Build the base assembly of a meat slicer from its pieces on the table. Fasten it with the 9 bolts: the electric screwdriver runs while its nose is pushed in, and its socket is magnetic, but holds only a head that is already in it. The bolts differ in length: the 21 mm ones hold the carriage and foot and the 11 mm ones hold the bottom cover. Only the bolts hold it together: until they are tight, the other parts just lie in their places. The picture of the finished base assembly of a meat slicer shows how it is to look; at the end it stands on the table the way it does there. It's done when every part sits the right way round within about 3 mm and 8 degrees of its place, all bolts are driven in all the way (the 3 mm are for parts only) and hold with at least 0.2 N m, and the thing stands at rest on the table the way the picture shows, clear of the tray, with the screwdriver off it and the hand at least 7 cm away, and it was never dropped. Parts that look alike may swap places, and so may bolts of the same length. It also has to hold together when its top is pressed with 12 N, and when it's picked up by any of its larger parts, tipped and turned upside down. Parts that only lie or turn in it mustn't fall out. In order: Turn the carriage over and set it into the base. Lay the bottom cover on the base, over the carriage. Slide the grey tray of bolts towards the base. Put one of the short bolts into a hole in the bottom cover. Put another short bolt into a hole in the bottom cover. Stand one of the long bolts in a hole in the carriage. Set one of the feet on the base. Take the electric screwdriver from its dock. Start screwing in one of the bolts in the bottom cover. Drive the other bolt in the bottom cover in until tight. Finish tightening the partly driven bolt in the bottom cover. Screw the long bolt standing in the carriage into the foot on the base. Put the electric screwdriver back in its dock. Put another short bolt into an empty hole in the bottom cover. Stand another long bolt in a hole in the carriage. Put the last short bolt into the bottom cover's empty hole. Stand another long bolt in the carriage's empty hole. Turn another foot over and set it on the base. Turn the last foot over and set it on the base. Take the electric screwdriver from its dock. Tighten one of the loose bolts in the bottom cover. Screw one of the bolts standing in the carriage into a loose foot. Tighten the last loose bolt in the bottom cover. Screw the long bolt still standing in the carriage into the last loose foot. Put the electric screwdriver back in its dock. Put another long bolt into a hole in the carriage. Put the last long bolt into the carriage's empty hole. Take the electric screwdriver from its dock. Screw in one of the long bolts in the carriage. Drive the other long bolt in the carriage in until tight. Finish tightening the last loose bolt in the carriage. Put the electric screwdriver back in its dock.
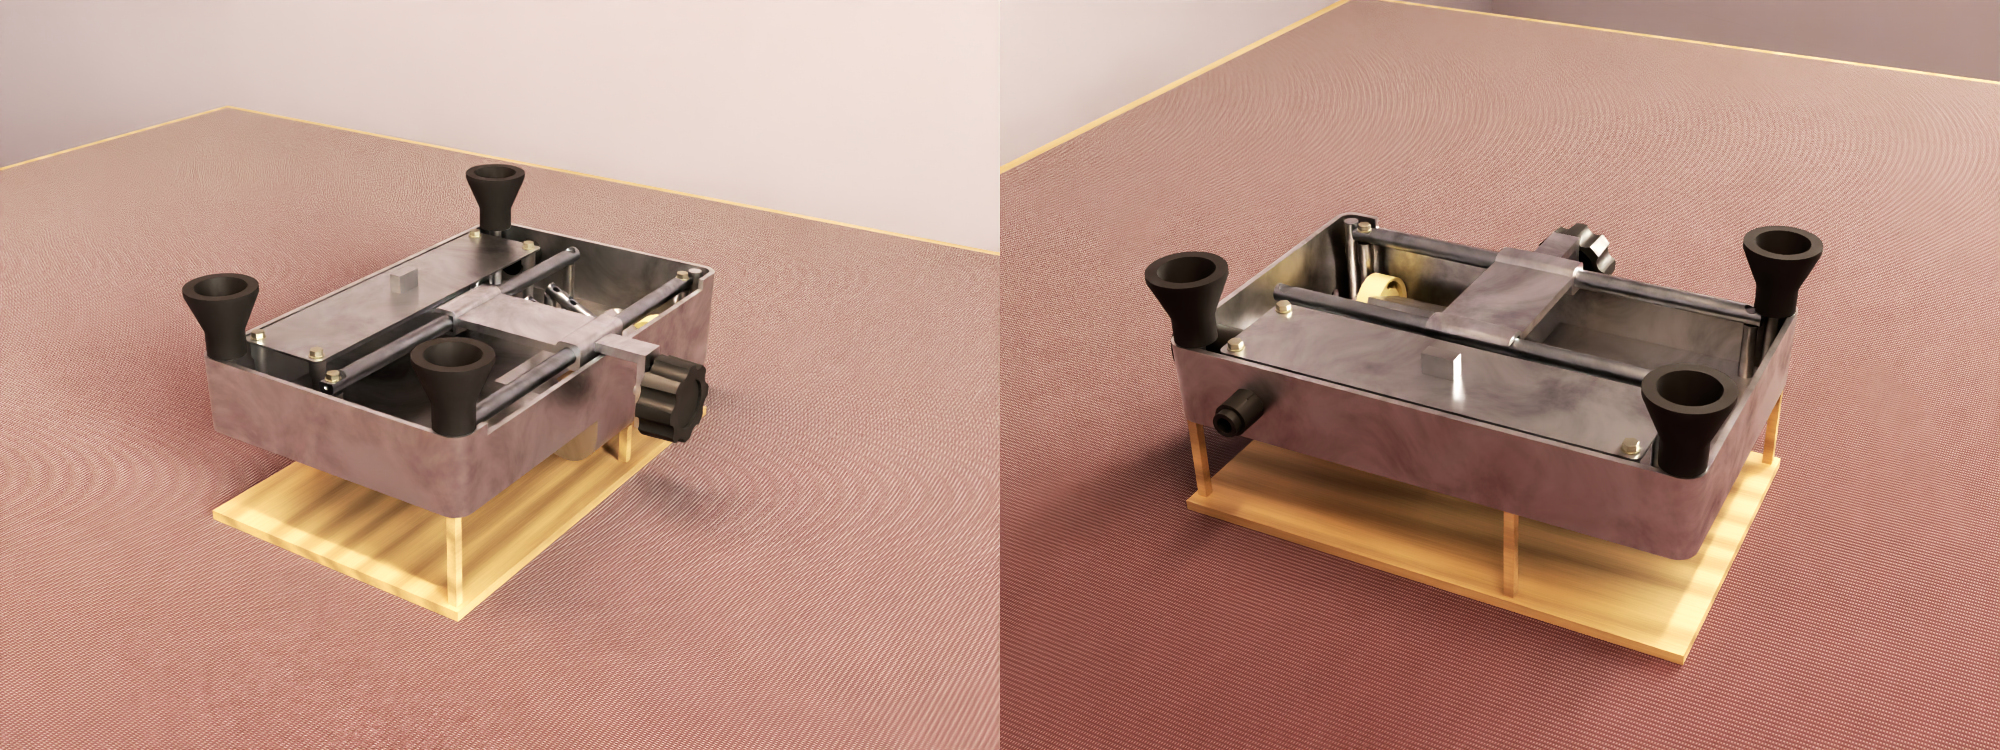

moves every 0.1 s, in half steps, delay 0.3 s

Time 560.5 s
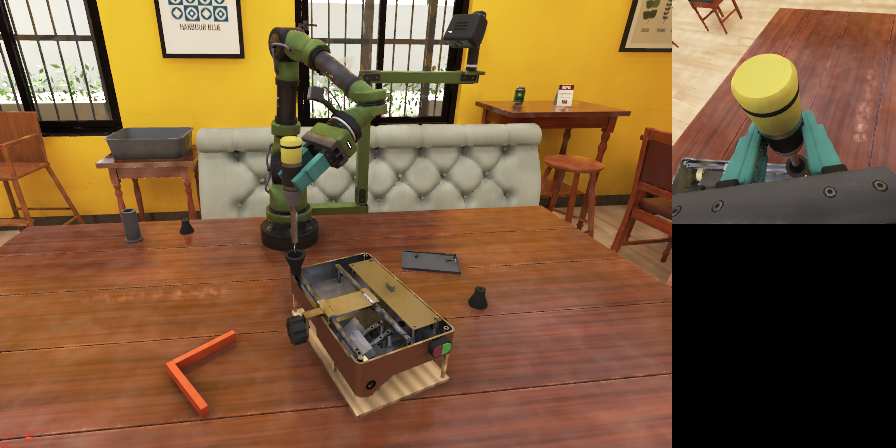C524 R479557423434556450439500580037e471500510

hold
hold
hold
hold
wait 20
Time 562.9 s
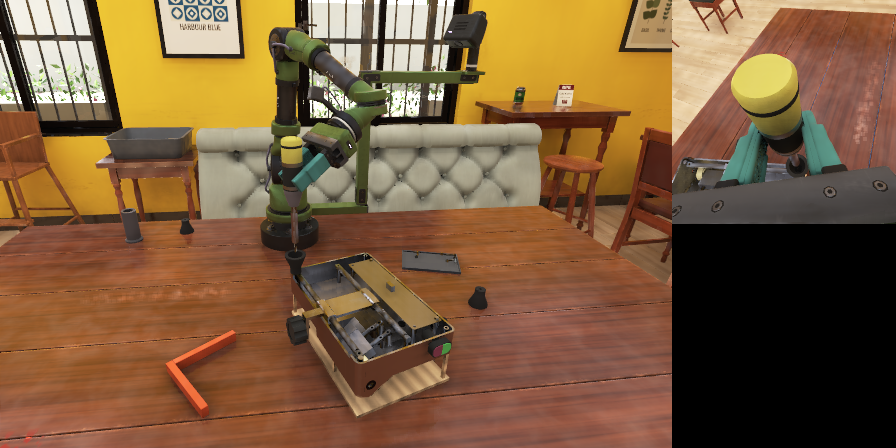C524 R479557423434556450439500579037e471500510

hold
hold
hold
hold
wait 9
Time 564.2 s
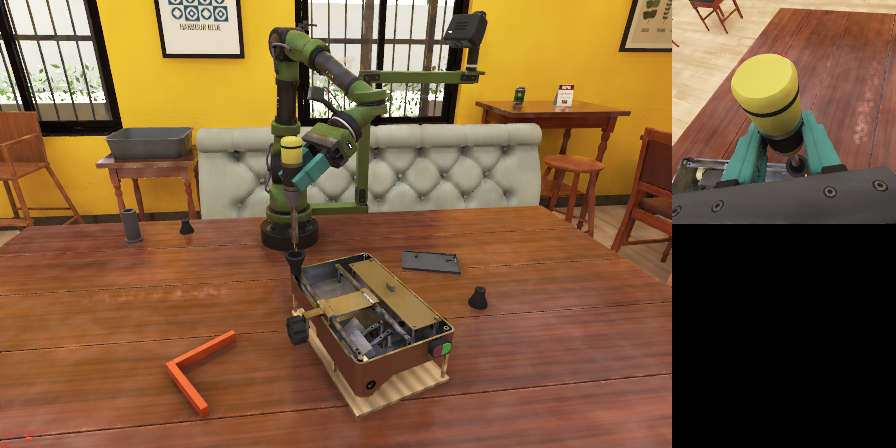C524 R479557423434556450439500579037e471500510

hold
R500500500
R500508500
R500518502
R500528502
R500530500
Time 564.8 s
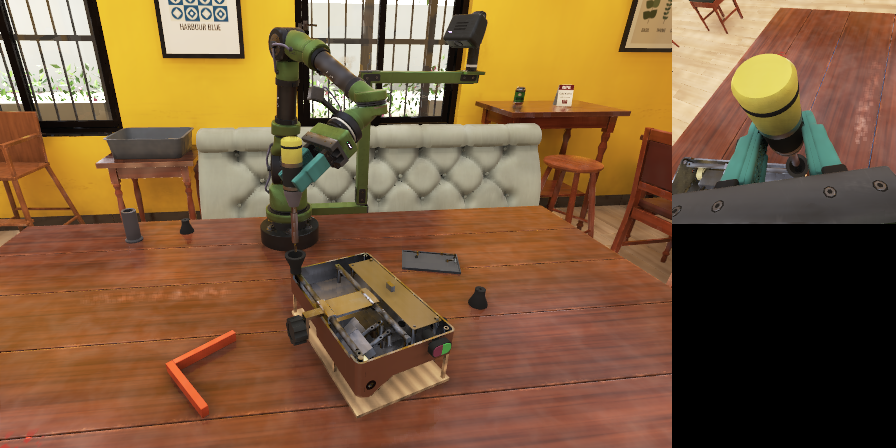C524 R479557423434556450439500579037e471500510

R500522500
R500512500
R502506500
R500504500
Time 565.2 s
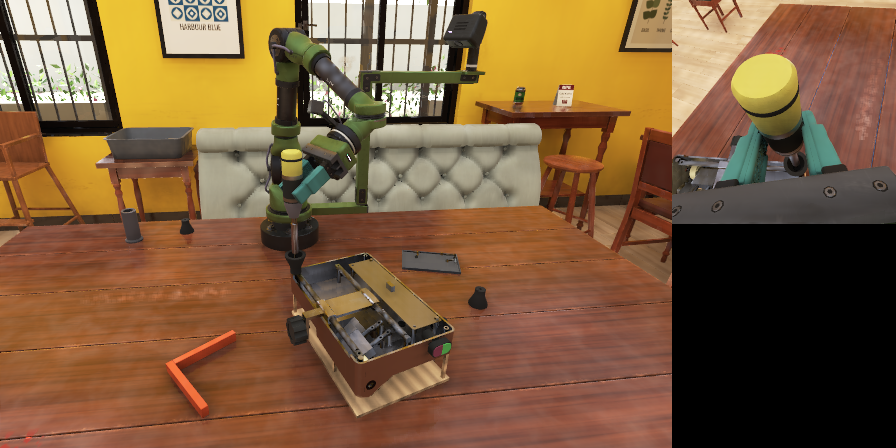C524 R479564423434556450439500580037e471500508

R500506500
R498506500
hold
hold
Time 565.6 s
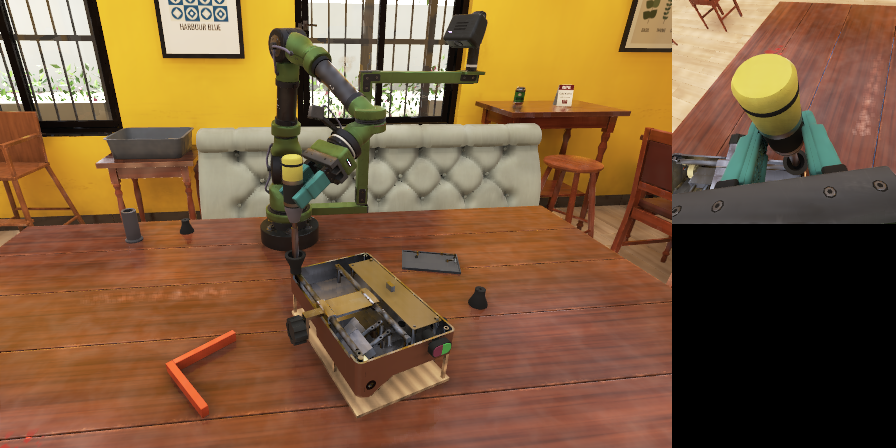C524 R479565423434556449439500579037e472501507

hold
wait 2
R502500500
R502502502
R503506504
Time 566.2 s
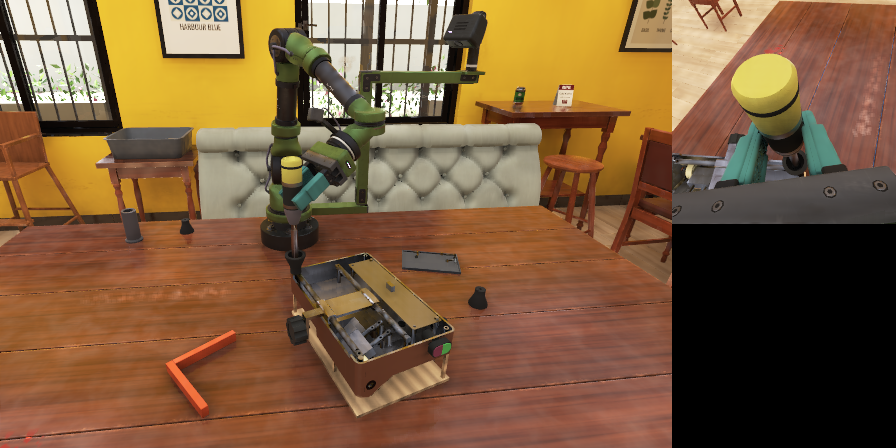C524 R479566423434556450439500579037e472501506

R500508502
R500508500
R500508500
R500506502
